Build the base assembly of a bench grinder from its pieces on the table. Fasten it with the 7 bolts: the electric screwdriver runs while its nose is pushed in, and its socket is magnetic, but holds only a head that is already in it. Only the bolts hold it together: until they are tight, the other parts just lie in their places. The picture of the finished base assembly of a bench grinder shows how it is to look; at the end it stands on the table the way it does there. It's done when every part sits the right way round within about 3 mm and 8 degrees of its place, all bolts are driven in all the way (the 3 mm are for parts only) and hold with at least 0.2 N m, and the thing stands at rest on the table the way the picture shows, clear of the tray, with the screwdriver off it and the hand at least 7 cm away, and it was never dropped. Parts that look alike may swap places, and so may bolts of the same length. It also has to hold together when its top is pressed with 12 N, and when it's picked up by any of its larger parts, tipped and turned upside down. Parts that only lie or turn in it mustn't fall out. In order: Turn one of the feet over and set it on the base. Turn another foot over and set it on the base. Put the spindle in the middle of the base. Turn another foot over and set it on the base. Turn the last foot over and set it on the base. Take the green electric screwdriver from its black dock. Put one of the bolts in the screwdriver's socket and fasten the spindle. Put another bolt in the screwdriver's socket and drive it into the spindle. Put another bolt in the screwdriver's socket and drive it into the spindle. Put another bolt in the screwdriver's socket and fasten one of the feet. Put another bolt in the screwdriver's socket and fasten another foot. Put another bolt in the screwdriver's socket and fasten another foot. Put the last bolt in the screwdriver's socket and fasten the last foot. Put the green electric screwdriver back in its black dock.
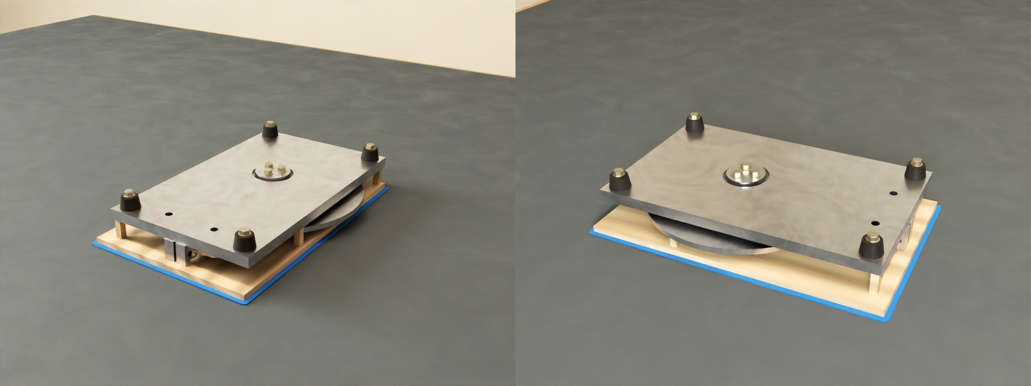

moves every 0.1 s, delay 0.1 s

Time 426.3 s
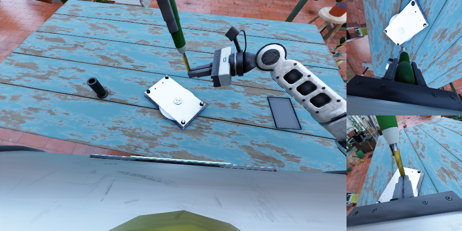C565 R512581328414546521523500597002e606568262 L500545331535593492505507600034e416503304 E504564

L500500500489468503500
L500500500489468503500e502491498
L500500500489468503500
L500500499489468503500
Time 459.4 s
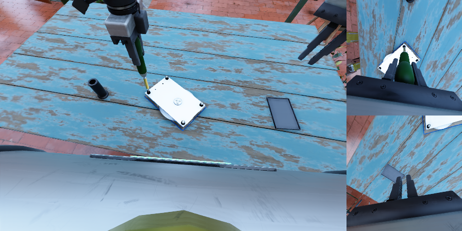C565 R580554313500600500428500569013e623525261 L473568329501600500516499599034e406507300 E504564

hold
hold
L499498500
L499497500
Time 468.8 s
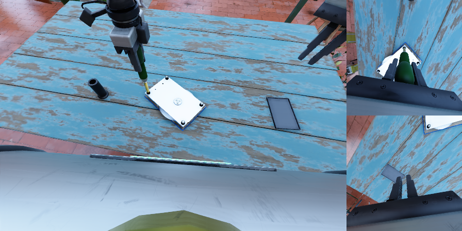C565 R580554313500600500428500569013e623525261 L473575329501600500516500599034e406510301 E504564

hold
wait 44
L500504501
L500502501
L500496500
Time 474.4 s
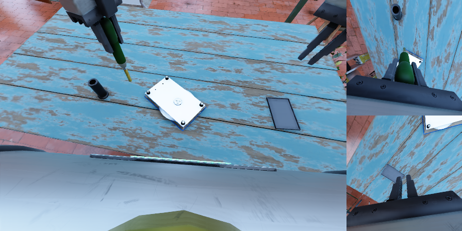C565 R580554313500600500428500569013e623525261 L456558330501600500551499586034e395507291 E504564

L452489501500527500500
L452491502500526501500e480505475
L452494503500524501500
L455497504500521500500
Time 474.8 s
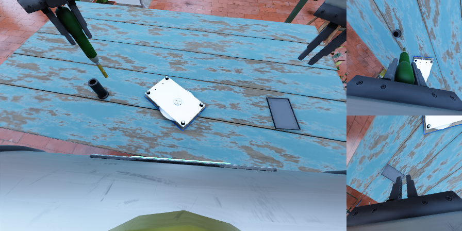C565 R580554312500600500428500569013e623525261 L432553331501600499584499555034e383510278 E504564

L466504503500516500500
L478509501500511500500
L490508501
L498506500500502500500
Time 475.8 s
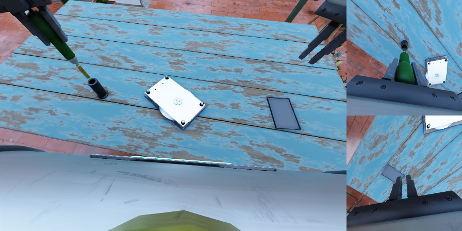C565 R580554312500600500428500569013e623525261 L419556332501600499594499535034e379513273 E504564

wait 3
L501502501
L501507501
L500514501
L500519501
L500524500e499503499
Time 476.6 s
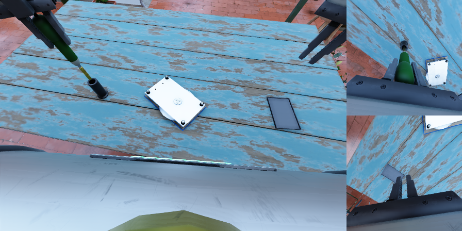C565 R580554313500600500428500569013e623525261 L419561332501600499594499535034e379515273 E504564

L500528500
L500529500
L500528499
L500521499
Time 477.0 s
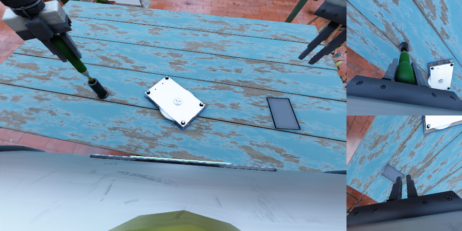C565 R580554313500600500428500569013e623525261 L419572332501600499594499535034e379517273 E504564

L500514499
L500506500
hold
hold
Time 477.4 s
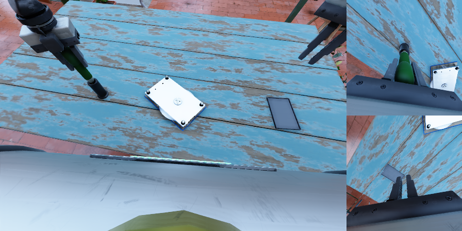C565 R580554312500600500428500569013e623525261 L419579332501600499594499535034e378519273 E504564

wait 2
L500500500
L500501500
L500502500
L500503500
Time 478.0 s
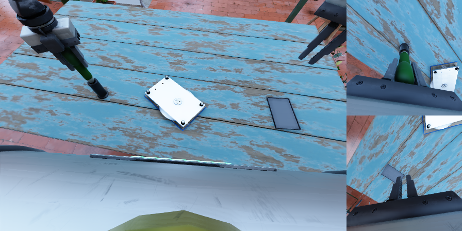C565 R580554312500600500428500569013e623525261 L419580332501600499594499535034e378519273 E504564

L500504499
L500504499
L500504500
L500504500
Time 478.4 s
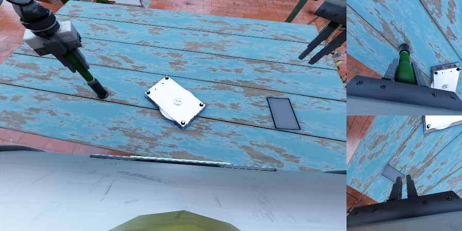C565 R580554313500600500428500569013e623525261 L419582332501600499594499535034e378520273 E504564

L500504500
L500503501
L500503501
L500499500
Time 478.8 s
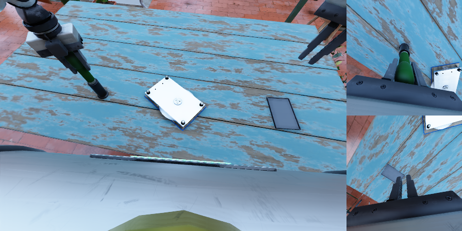C565 R580554313500600500428500569013e623525261 L419583332501600499594499535034e378520274 E504564

hold
hold
hold
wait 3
L499500501500500500522
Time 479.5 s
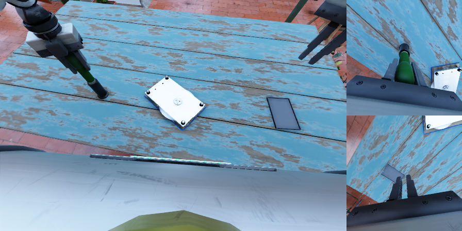C565 R580554313500600500428500569013e623525261 L419583332501600499594499535034e378520273 E504564

hold
hold
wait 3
L500498500
L500492500
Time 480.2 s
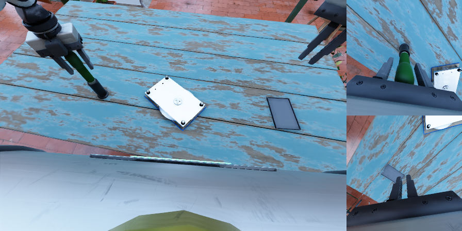C565 R580554313500600500428500569013e623525261 L419583332501600499594499535056e378520273 E504564

L500482500
L500470500
L500462500
L501459500
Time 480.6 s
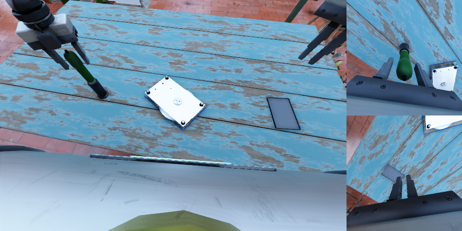C565 R580554313500600500428500569013e623525261 L419575332502600499594499535056e378519273 E504564

L501459500
L500460499
L500467499e503487502
L500477500
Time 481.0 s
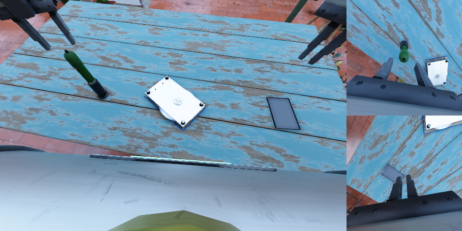C565 R580554313500600500428500569013e623525261 L419555332502600499594499535056e379513274 E504564

L500487500
hold
hold
hold
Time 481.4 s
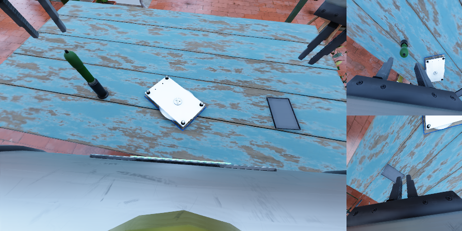C565 R580554313500600500428500569013e623525261 L419550332502600499594499535056e380512274 E504564

hold
hold
hold
hold
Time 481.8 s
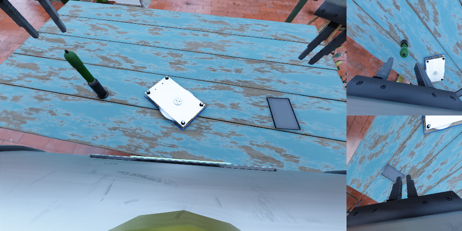C565 R580554313500600500428500569013e623525261 L419551332502600499594499535056e380512274 E504564

hold
hold
hold
hold
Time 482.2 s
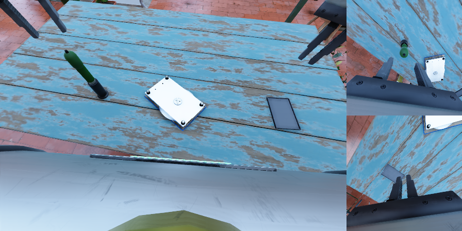C565 R580554313500600500428500569013e623525261 L419551332501600499594499535056e380512274 E504564

done
